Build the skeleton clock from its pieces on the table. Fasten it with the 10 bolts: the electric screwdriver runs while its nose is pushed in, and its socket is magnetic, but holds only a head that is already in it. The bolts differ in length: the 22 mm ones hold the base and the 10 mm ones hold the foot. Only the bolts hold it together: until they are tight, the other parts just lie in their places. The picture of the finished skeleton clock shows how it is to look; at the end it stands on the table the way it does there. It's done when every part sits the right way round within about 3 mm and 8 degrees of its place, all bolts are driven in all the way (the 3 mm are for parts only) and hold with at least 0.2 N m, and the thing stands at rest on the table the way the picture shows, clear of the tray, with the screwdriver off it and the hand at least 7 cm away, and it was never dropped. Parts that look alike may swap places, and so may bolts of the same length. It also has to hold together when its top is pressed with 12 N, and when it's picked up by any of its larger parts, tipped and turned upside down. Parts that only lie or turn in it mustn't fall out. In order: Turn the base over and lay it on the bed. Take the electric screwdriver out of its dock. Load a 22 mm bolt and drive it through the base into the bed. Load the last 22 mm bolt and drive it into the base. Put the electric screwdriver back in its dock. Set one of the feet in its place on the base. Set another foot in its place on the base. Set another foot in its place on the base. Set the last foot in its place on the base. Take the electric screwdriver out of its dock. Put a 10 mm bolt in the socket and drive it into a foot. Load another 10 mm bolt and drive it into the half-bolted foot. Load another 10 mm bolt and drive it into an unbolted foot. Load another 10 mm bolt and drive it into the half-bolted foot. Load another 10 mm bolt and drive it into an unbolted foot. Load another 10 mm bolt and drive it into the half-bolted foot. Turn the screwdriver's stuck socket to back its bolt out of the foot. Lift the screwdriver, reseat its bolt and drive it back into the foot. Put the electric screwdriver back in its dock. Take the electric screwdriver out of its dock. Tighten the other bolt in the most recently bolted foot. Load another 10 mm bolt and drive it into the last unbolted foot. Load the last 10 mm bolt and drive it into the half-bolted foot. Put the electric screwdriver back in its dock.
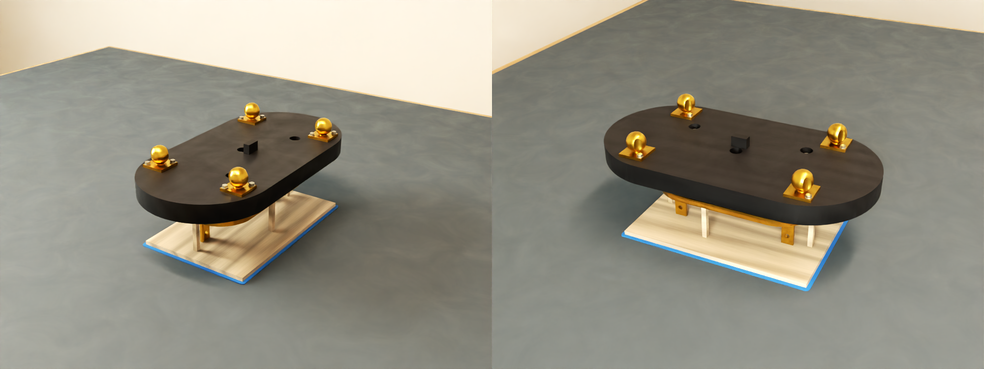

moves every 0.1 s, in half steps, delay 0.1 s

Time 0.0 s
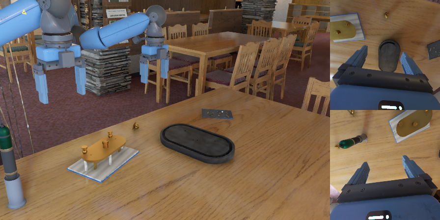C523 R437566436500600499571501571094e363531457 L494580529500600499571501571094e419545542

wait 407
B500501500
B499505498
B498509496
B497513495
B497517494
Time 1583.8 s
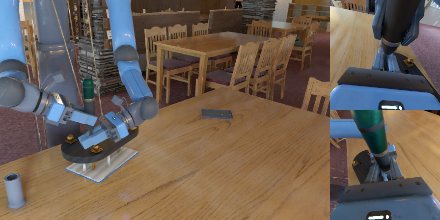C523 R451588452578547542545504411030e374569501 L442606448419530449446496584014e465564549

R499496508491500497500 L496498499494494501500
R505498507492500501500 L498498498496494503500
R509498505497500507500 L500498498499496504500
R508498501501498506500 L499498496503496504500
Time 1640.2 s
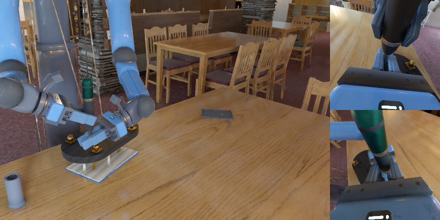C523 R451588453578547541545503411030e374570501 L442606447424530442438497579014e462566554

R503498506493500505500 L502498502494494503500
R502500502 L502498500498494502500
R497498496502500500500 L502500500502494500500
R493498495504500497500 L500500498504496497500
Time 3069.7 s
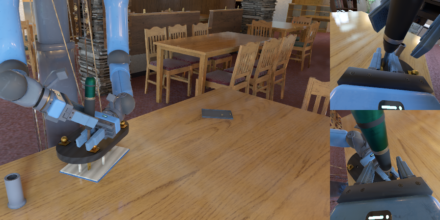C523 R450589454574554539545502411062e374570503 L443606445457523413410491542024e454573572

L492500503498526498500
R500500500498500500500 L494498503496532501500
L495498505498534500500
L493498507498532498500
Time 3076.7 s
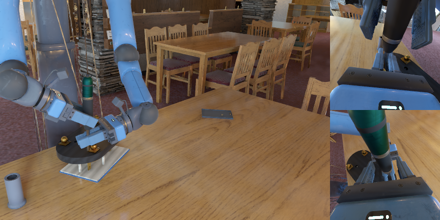C523 R450589454574555538545501411062e373570504 L440605448416520449448498585014e465562547

L502500498502480500500
L502500498502482500500
L504500499502482500500
L506500497502480500500
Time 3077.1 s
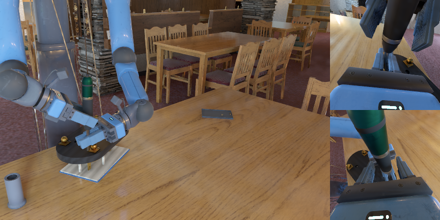C523 R450589454574555538545501411062e373570504 L440605447424521438436498577014e462566554

L504500497502480500500
L504500499502480500500
L504500499500480502500
L504500499500480502500
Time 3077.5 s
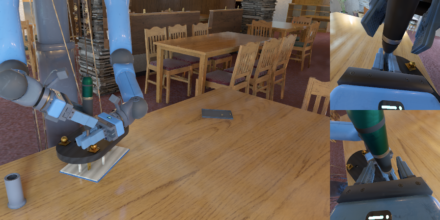C523 R450589454574555538545501411062e373570504 L441605446435521427425498566014e459569561

L504500499502482500500
L504500499502482500500
L504502499502480502500
L504502499502480502500
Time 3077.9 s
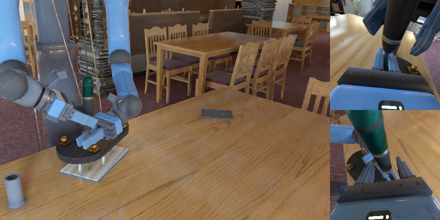C523 R450589454574555538545501411062e373570504 L442605446446521418416497555014e456571567

L504502499502482500500
L502502500502482500500
L502502502502488500500
L500502502
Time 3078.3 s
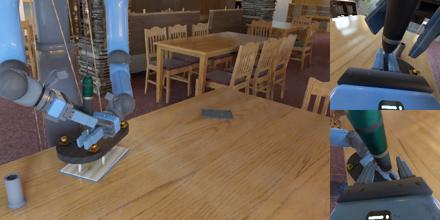C523 R450589454574555538545501411062e373570504 L443605445458521412410497543014e454572572

L498502502502498502500
hold
hold
hold
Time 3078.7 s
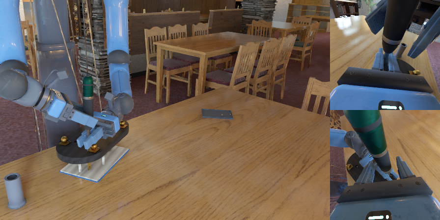C523 R450589454574555538545501411062e373570504 L443605445459521411409497542014e454573573

hold
L498502502502500500515
L498502502502500500510
hold
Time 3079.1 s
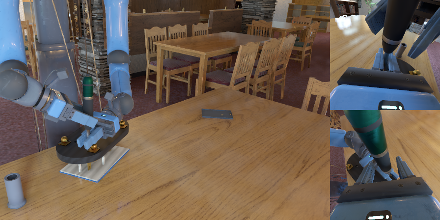C523 R450589454574555538545501411062e373570504 L443605445459521411409497541014e454573573

hold
hold
hold
R500500500498500498500
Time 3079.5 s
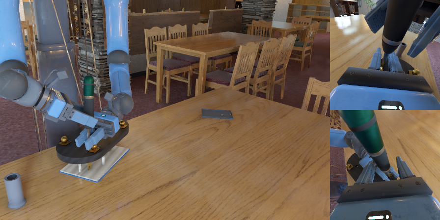C523 R450589454574555538545501411062e373570504 L443606446459521411409497542024e454573573

R498500502497500496500
R496500503497500496500 L498500500500506500500
R496500503497500496500 L494500501500518498500
R497498505497500494500 L494500503498528498500
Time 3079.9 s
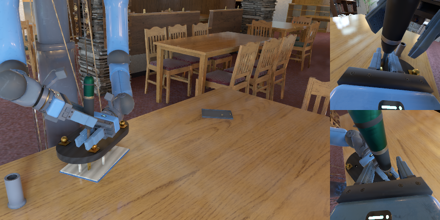C523 R449589455576554537545498411062e373571505 L443606446456522413411497545024e454573573

R496498503497498494500 L495500505498532498500
L493498505498532498500
R498500500500500498500 L493498505498532498500
L495500507499532496500
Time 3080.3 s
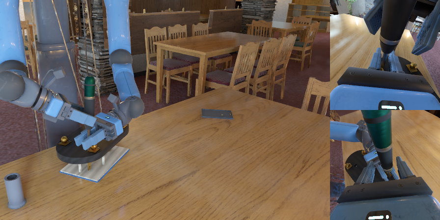C523 R449589455577552537546495411062e372571506 L441606446437520425424499564024e457571565

L495500507499532496500
L493500507497532496500
L493500507498532498500
L495500507500532498500
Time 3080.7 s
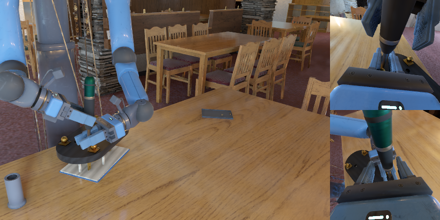C523 R448589455577552537546495411062e372571506 L440606448421521442441503581024e462566554

L497500509499532496500
L497500509497528496500
hold
hold
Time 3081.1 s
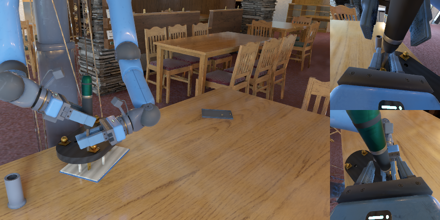C523 R448589455577552537545495411062e372571506 L439606449411522459460505591024e467559542

R500498502
hold
hold
hold
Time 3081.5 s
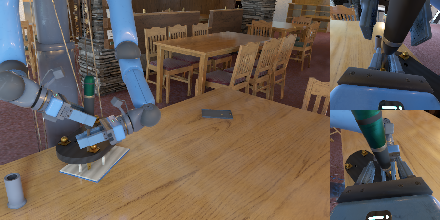C523 R449589455577552537546495411062e372571506 L439606450411522460460505591024e468558541

hold
hold
hold
hold
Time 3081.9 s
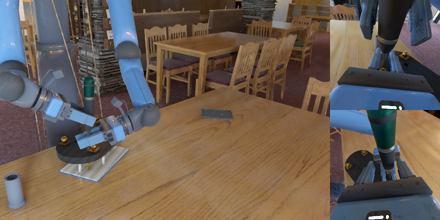C523 R449589455577552537546495411062e372571506 L439606449411522460460505591024e467558541

hold
hold
hold
hold
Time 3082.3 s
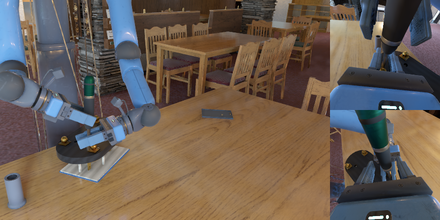C523 R449589455577552537546495411062e372571506 L439606449411522460460505591024e467558541

hold
hold
hold
hold
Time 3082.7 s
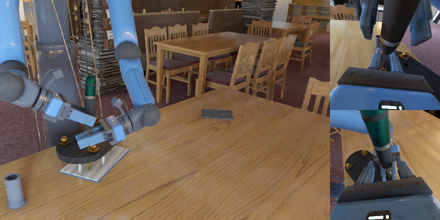C523 R449589455577552537546495411062e372571506 L439606449411522460460505591024e467558541

hold
hold
hold
hold
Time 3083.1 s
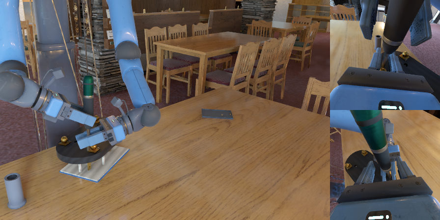C523 R449589455577552537546495411062e372571506 L439606449411522460460505591024e467558541

hold
hold
hold
hold
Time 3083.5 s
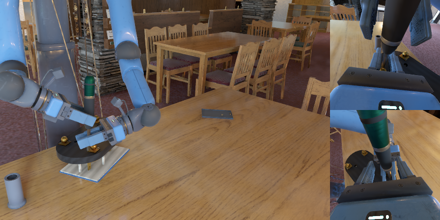C523 R449589455577552537546495411062e372571506 L439606449411522460460505591024e467558541

hold
hold
hold
hold
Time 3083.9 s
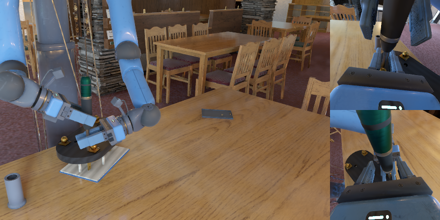C523 R449589455577552537546495411062e372571506 L439606449411522460460505591024e467558541

hold
hold
hold
hold
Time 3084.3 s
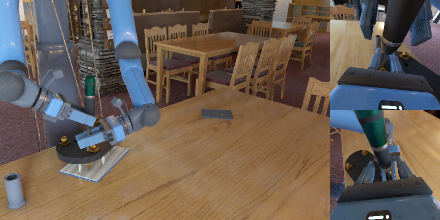C523 R449589455577552537546495411062e372571506 L439606449411522460460505591024e467558541

hold
hold
hold
hold
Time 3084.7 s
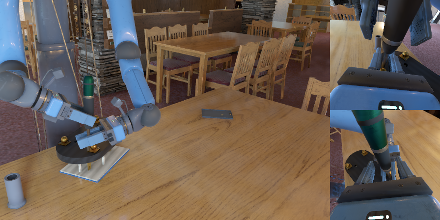C523 R449589455577552537546495411062e372571506 L439606449411522460460505591024e467558541

hold
hold
L500500500502502500503
hold
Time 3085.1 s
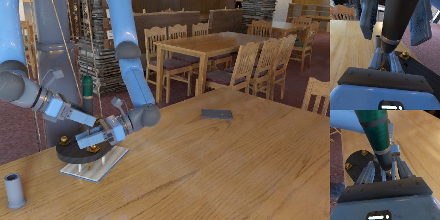C523 R449589455577552537546495411062e372571506 L439606449411522460460505591024e467558541

L500498500500500502500
hold
L500500500500500500473
hold
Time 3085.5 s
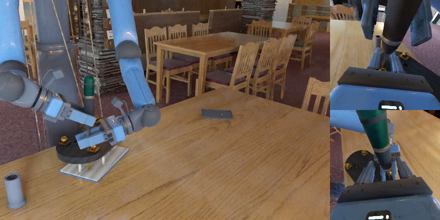C523 R449589455577552537546495411062e372571506 L439606449411522460460504592027e468558540

hold
hold
hold
hold
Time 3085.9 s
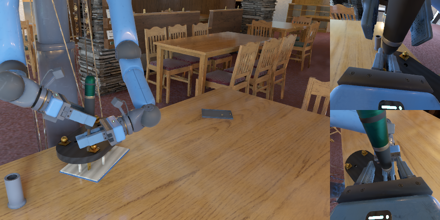C523 R449589455577552537546495411062e372571506 L439606449411522460460504592014e468558540

L500498502
hold
hold
hold
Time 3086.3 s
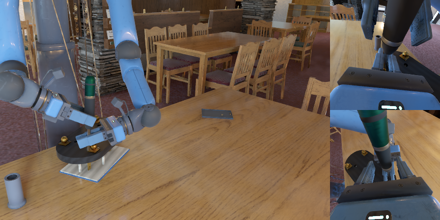C523 R449589455577552537546495411062e372571506 L439606449411522461460504592014e468558540

L500500500500496500500
L502500498500488500500
L504498497500482500500
L504498497500480500500
